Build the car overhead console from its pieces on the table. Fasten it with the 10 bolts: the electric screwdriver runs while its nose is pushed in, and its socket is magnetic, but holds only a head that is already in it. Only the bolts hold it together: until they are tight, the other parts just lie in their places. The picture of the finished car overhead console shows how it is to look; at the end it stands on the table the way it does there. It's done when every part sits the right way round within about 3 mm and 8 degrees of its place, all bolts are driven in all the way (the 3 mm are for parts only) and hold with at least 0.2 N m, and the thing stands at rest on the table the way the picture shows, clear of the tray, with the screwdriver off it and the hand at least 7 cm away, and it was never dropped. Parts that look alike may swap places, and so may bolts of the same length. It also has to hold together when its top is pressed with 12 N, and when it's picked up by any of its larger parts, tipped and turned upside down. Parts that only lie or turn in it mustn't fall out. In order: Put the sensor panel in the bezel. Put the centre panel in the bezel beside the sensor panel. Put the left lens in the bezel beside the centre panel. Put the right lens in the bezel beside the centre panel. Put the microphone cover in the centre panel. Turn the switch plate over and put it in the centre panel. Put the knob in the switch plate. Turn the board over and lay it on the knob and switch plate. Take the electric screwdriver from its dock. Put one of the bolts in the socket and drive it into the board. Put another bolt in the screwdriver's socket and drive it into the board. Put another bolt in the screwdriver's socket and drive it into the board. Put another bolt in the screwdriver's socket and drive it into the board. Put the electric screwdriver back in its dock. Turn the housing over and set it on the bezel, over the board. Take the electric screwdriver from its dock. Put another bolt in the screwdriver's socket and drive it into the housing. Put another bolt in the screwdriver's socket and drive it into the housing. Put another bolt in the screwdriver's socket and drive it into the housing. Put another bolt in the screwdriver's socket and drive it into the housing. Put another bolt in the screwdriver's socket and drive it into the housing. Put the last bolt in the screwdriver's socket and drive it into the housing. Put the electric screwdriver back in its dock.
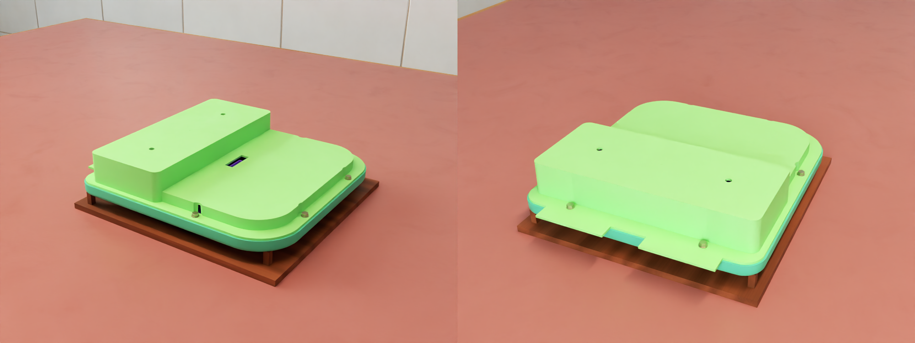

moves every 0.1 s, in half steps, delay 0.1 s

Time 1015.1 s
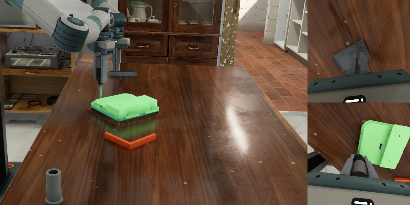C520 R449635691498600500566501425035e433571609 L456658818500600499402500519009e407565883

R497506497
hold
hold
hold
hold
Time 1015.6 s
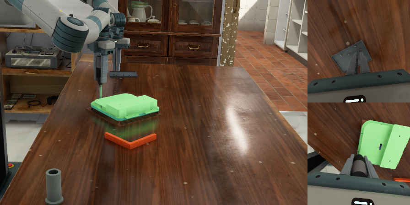C520 R449635691498600500566501425035e433571608 L456658818500600499402500519009e407565883

R497506497
hold
hold
R497506497
hold
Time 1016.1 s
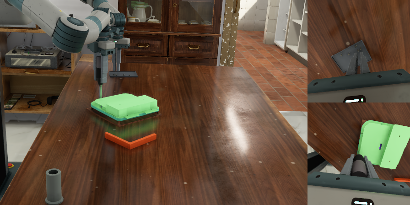C520 R449635691498600500567501425035e433571608 L456658818500600499402500519009e407565883

hold
R497506497
hold
hold
R497506497
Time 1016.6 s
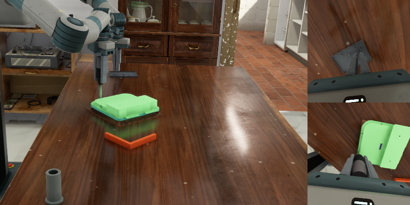C520 R449635691498600500567501425035e433571608 L456658818500600499402500519009e407565883

hold
hold
R497506497
hold
R497508497
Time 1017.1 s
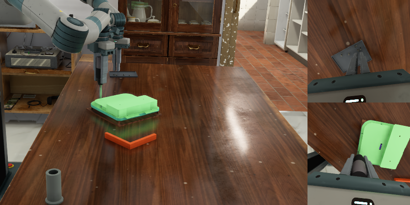C520 R449635691498600500567501425035e433571608 L456658818500600499402500519009e407565883

hold
R498506499
hold
hold
R497506497
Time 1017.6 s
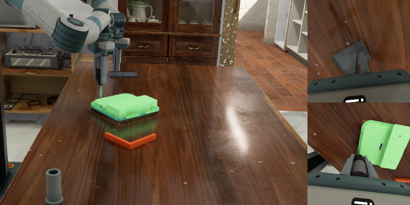C520 R449636691498600500566501425035e433571608 L456658818500600499402500519009e407565883

hold
hold
R497506497
hold
hold
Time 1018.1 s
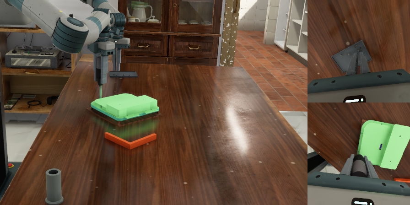C520 R449636691498600500567501426035e433571608 L456658818500600499402500519009e407565883

hold
hold
hold
hold
Re464590518
hold
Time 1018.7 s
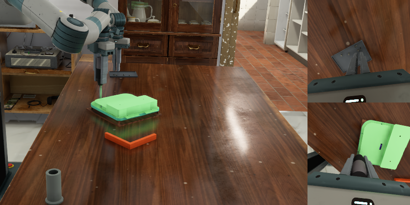C520 R449636691498600500567501425035e433571608 L456658818500600499402500519009e407565883

R497508497
R497506497500502500500
hold
hold
hold
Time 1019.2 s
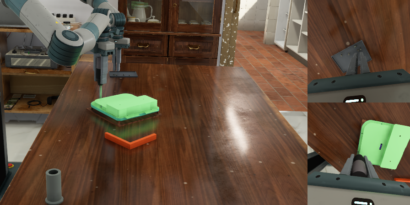C520 R449636691498600500566501425035e428582611 L456658818500600499402500519009e407565883

hold
hold
hold
hold
hold
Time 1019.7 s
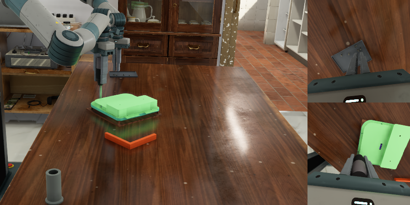C520 R449636691498600500566501425035e428582611 L456658818500600499402500519009e407565883

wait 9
R497502497 L498504499500496500500
R497498497 L498512499500488500500
R498496501494500502500e518490514 L497520497500484500500
R500496508485500504500e543480536 L497522497500486500500
R502500516475500507500e569472562 L498518499502490499500
R504502522467500509500e580468579 L498514501
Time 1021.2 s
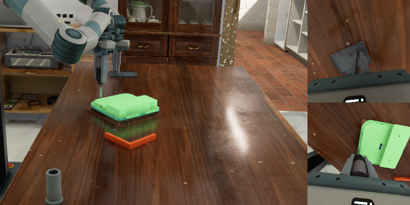C520 R449635692497600496566498425035e431581612 L455661817499600499401499512009e407566882

R505502524465500510500e582464587 L498510501
R505502524465500510500e578462592 L498506499
R504504522467500507500e571460590 L498504499
R503506520469500507500e564460588 L498502499500500500497
R505506517471500508500e555460584
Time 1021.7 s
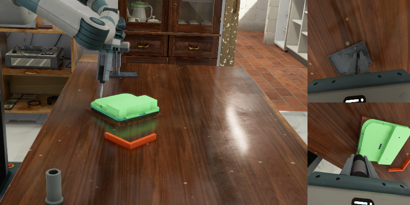C520 R450635698491595471567484427035e447573631 L455663817500600500401500510009e407568882

R504506515473500508500e547460580 L498500499500500500497
R503502512479500506500e537460565
R500498506e526464541
R499482504e520456521
R500464506e522442512
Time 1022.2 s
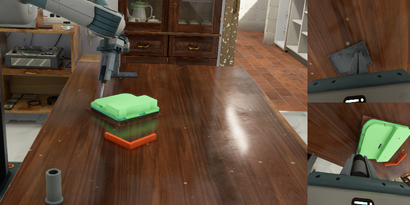C520 R451636701487589456568476430035e457565646 L456663817500600500401500510001e407567882

R505448524513500496500e523416500 L497486497498500501500
R510448549538500494500e510418468 L498466494
R515458575566502490500 L501454466488500501500
R519476597590504487500 L501456423471498502500
R523486604603504484500 L505468378457498504500
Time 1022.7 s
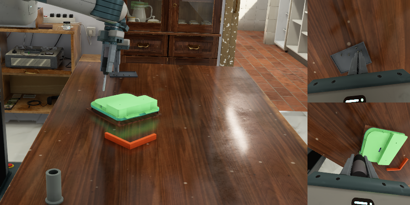C520 R453628709490597476567489426035e459552643 L456659815499600496401500510002e407566882

R525488603607504483500e413562360 L510478352449498504500
R524488593597504481500 L511486345445498505500
R519496582579502484500 L508490344443498504500
R511510563553502487500 L507488346441496504500e512548468
R507522546 L507486346441496504500
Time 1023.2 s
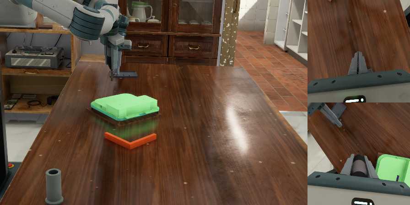C520 R457628729500591541566531432035e445562619 L458655785496592461400500509002e409572878

R504526528 L509484348443496505500
R502520516504500499500 L510486350445498505500
R500512508 L508494371455498502500
R499504504502500499500 L505506405469498500500
L502514441484498500500
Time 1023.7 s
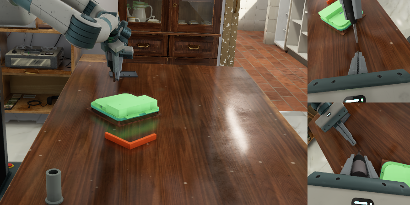C520 R458632734502588548566535434035e442569618 L460653756495572430400499507002e412584869

R498500501 L500512471
L500508485
L498504494
L499504496
hold
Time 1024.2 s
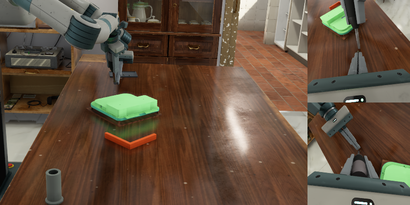C520 R458633734502587549566535434035e441570618 L461655750495568427400499507002e413589865

hold
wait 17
L496498495
L493500491
L490498486
L490498486
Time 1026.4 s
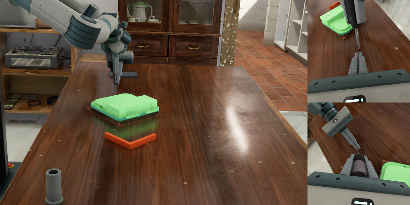C520 R458633734502587549567535434035e441570618 L461655749495568427400499507002e413589864

L492496488
L495494491
L496492495
L495494495
L497494497
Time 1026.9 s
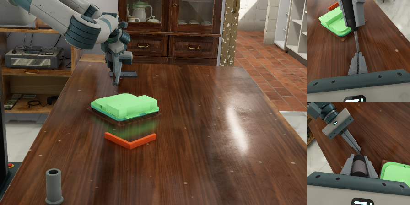C520 R458633734502587549567535434035e441570618 L460655747495568427400499507002e414590863

L501496498498500499500
L501496502
L497496503
L494496502
R496498499 L495498495
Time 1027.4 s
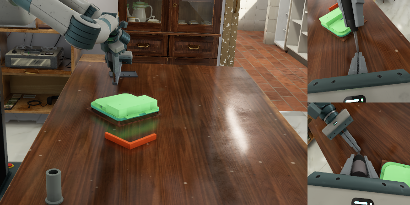C520 R458633734502587549567535434035e441570618 L460655747495568427400500507002e413590864

L498498494
L503498495
L502496499
L499494502
R494498502502512508500
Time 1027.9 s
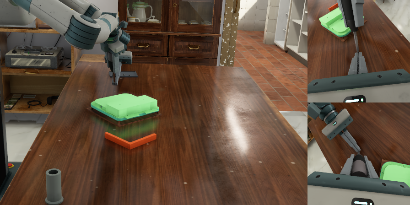C520 R458633734503587548566535434035e441570618 L460655747495568427400500507002e414590863

R496498499502532520500 L498496501
R496500499502548529500e497510503 L499498498
R498500499501556533500
R498500501501556533500
R497498503501556533500
